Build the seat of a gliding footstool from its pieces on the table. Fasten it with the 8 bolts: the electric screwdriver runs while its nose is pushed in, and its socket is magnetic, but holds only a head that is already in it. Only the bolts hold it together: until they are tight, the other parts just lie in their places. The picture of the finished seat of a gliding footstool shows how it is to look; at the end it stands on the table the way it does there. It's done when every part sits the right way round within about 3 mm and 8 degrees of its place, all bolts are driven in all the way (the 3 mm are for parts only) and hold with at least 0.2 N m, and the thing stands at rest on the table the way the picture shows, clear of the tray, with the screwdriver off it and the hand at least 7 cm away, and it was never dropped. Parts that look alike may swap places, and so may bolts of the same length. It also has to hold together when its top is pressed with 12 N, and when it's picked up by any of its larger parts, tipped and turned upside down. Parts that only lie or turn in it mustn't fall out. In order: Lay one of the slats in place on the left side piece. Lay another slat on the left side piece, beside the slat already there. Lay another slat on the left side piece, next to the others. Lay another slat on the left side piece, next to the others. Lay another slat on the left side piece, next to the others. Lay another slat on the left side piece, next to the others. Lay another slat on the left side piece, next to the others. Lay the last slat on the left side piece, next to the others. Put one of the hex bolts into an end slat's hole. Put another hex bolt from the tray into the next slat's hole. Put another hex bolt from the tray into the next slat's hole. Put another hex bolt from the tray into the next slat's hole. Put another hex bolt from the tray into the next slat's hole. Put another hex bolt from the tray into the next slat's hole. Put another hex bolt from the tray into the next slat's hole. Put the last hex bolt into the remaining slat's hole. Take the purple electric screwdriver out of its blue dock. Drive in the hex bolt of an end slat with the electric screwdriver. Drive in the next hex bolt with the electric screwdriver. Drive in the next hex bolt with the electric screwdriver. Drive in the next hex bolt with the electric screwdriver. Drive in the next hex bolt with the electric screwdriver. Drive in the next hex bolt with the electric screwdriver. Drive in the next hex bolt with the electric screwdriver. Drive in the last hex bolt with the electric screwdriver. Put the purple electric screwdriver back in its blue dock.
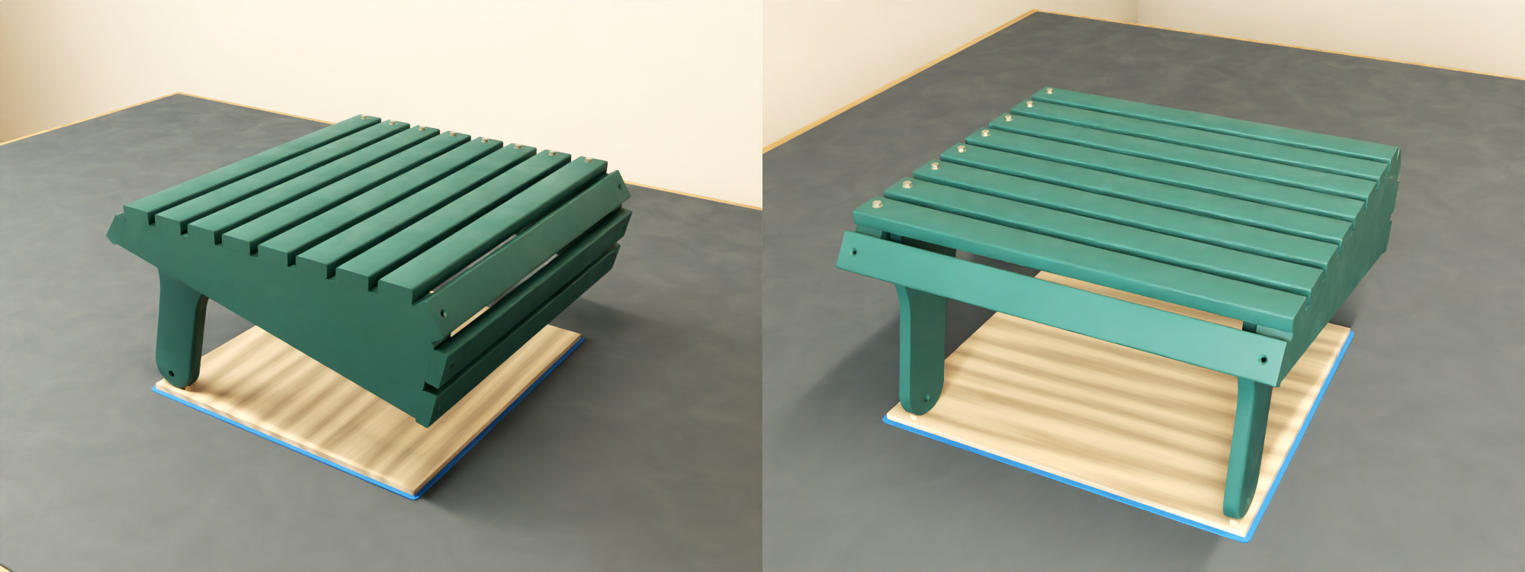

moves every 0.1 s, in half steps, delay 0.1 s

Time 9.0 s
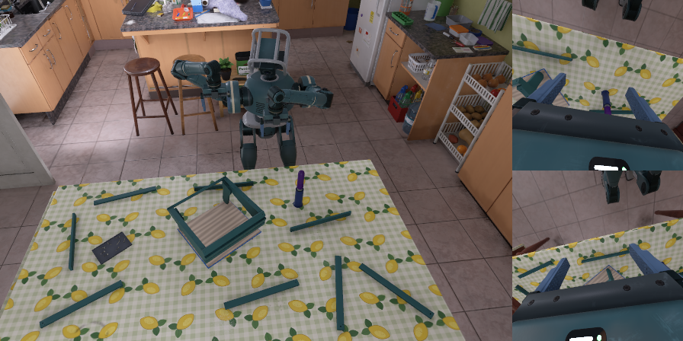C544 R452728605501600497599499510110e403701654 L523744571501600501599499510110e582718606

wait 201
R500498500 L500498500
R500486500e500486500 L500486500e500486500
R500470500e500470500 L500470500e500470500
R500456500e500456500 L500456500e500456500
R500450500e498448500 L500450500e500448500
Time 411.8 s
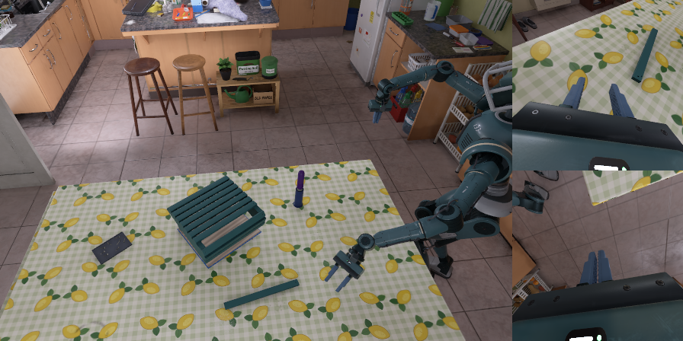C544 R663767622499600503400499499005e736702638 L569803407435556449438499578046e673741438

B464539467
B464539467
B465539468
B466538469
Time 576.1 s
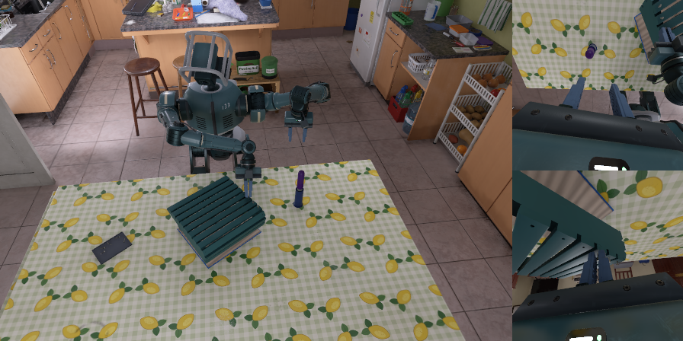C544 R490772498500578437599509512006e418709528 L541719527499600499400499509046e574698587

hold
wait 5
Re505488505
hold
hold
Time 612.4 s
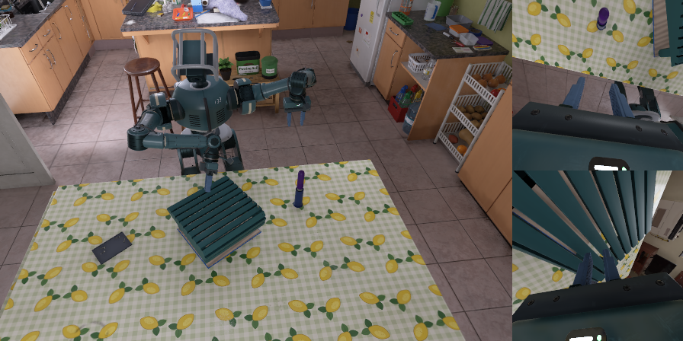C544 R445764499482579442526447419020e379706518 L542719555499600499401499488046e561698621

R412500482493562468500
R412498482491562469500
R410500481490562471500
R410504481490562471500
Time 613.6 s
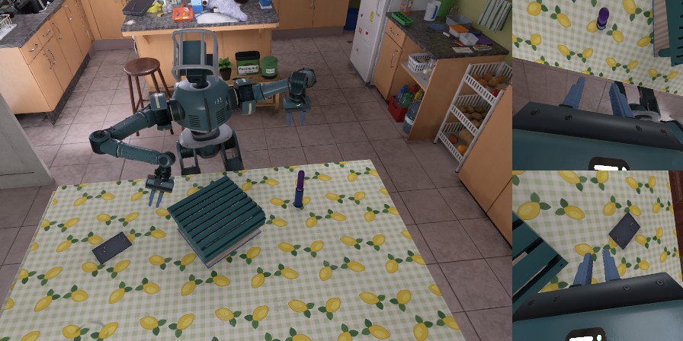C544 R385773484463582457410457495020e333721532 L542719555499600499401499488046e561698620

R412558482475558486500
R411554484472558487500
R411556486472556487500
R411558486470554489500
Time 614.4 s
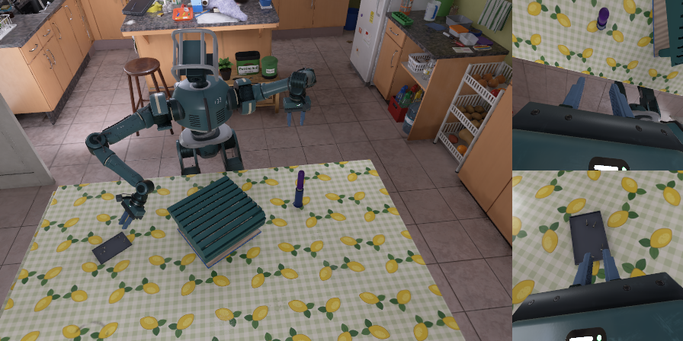C544 R345798478443574463438491578020e322732542 L542719555499600499401499488046e561698621

R475540494490514500500e508508492
R491538496
R499524498
hold
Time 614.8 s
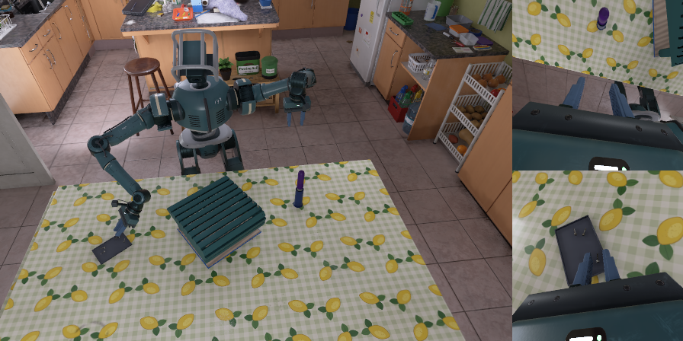C544 R338807476440571464448500586020e324734540 L542719555499600499401499488046e561698620

R502500500
hold
hold
hold
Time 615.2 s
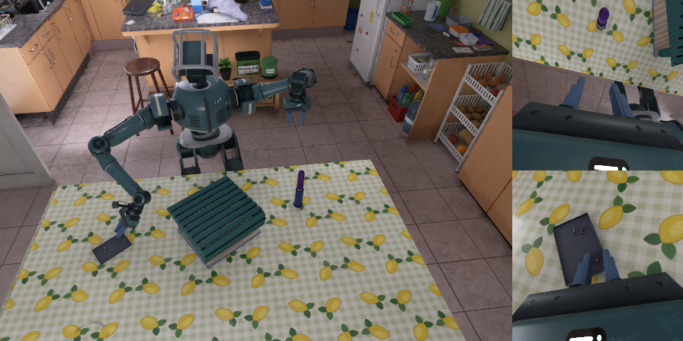C544 R338809477440571464448500586020e324735540 L542719555499600499401499488046e561698620

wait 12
R500502498500502500493
R499504496500506500500
R499508494500510498500
R501508494500510500500
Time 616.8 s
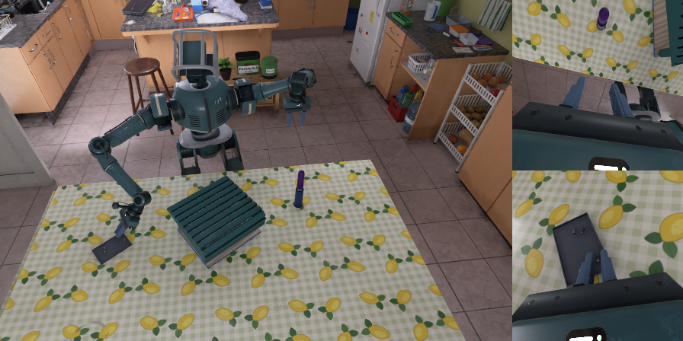C544 R338809476439571466451500587013e325735539 L542719555499600499401499488046e561698620

R501508494500506500500
R499510496500504500500
R499510498
R500510500500502500500
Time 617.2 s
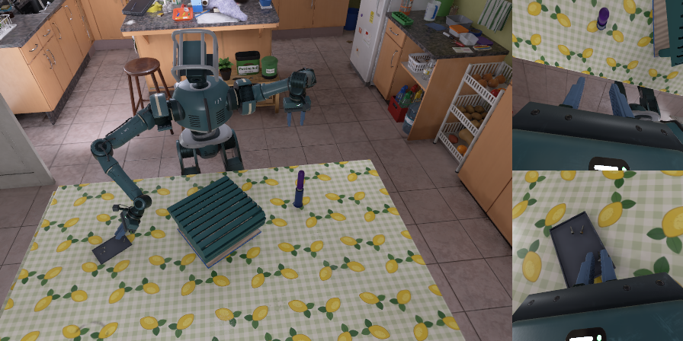C544 R338811475437571469455500589013e327736537 L542719555499600499401499488046e561698620

R500508500
R500506500
hold
R500500500
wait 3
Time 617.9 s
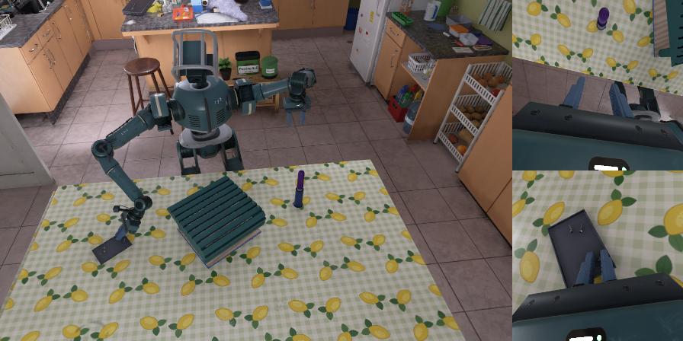C544 R338812475437571469456500590013e328737537 L542719555499600499401499488046e561698620

hold
hold
R500498500500500500487
hold
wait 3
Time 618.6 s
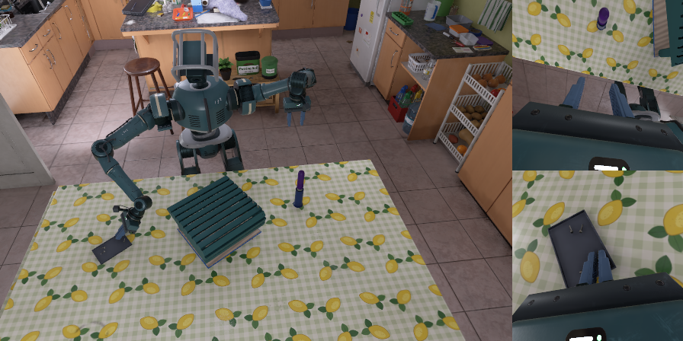C544 R338812475437571469456500590006e328737537 L542719555499600499401499488046e561698620

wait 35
R500498500
R500484502
R501464502500498500500
R519448504508486502500
R543442508519472506500
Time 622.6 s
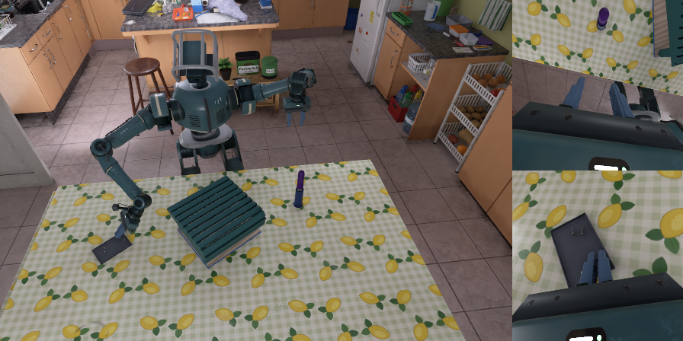C544 R338808475437571469455500589006e326736538 L542719555499600499401499488046e561698620

R565436513526458510500
R578434516532450513500
R582432517533446516500
R584434517533444516500e516468483
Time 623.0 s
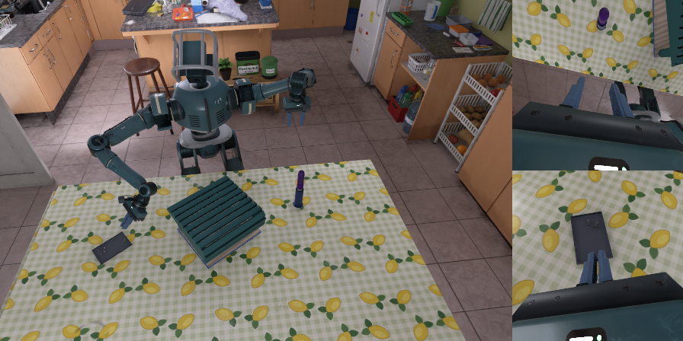C544 R351795477442573464432481571006e326731538 L542719555499600499401499488046e561698620

R580434518531444515500 Le500500500
R578434518531442517500e521468482
R578438518530442519500 Le499504498
R584440517528440521500e537462474
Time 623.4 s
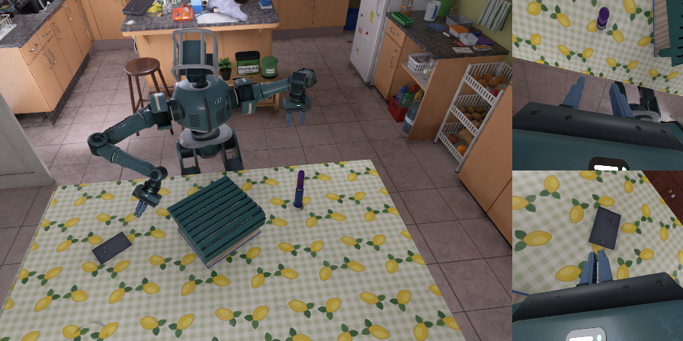C544 R370780481449576459414458529006e329725534 L542719555499600499401499488046e561698621

R585450522528440523500
R585450522526440522500
R583460523525440524500
R581466523525440524500
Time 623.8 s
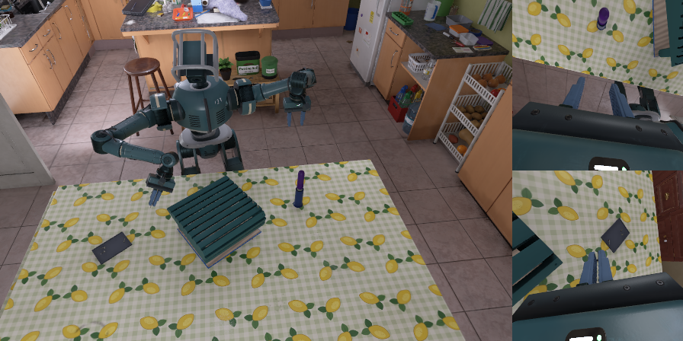C544 R389768485457577453420443479006e338717528 L542719555499600499401499488046e561698620

R579476520523438526500
R579486520521438525500e554472480
R581494521520440527500
R583496521518440527500
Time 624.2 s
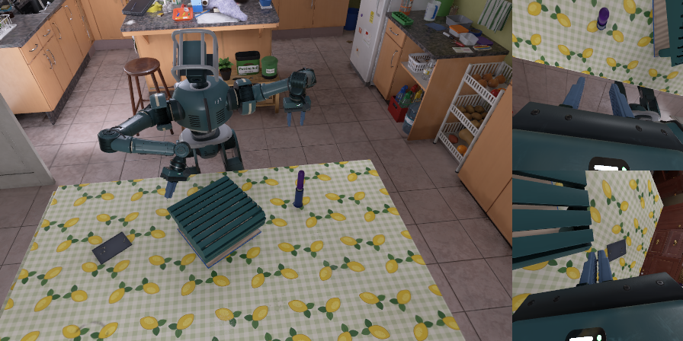C544 R408763490465578448453437438006e350711523 L542719555499600499401499488046e561698620

R581498521516438526500
R578496520516438528500
R579498520516438530500
R579502520514438530500
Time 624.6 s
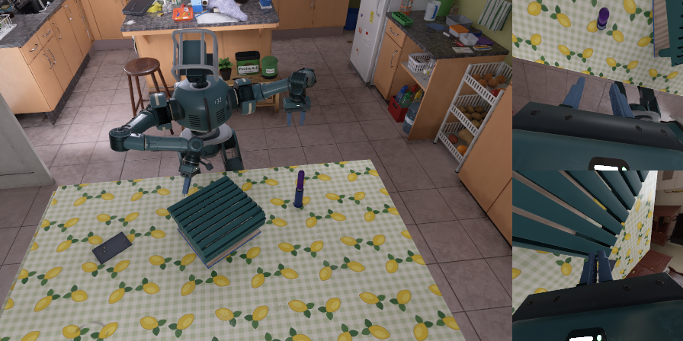C544 R426763495473578444500442419006e364707520 L542719555499600499401499488046e561698620

R581502521511438531500
R581500521511440531500
R581498521509440531500
R581498521509438533500
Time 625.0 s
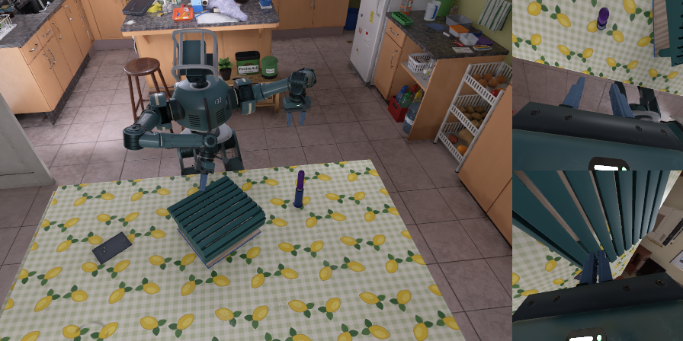C544 R444763501481578441550456426006e379705519 L542719555499600499401499488046e561698620

R578498520506438534500
R576498519507438532500
R575498521506440534500
R579498524505440534500
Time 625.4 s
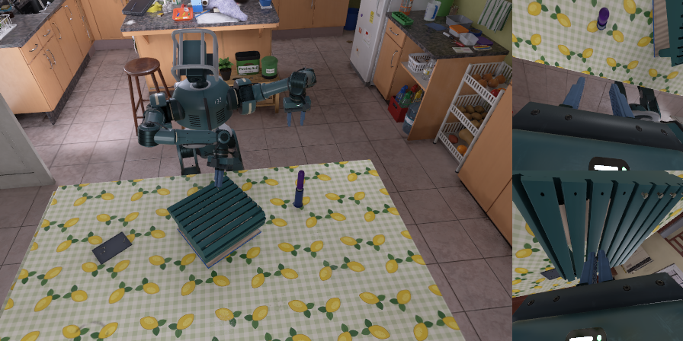C544 R461763506490578438587477457006e393702521 L542719555499600499401499488046e561698620

R573500521503440533500
R564500515501444531500
R549508509500458525500
R533518508501474515500
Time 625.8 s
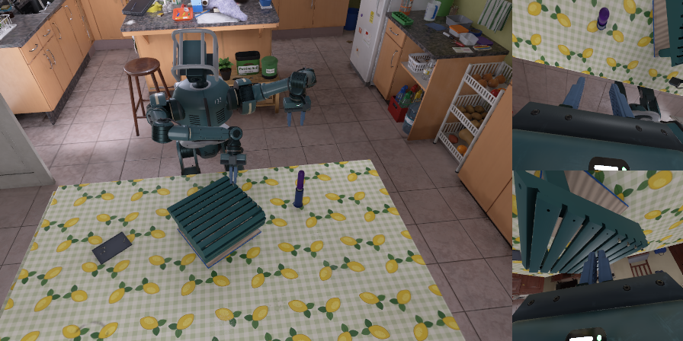C544 R475763511497578437600503499006e406701525 L542719555499600499401499488046e561698620

R516528504501488506500
R503532503
R500522502
hold
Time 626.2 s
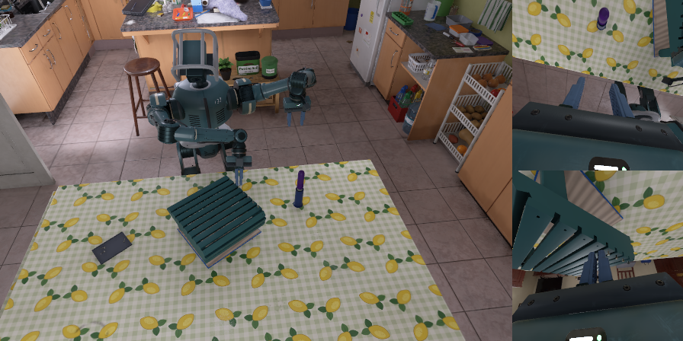C544 R480769512499578437599510511006e410704526 L542719555499600499401499488046e561698620

hold
hold
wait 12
R500500498
R499502496
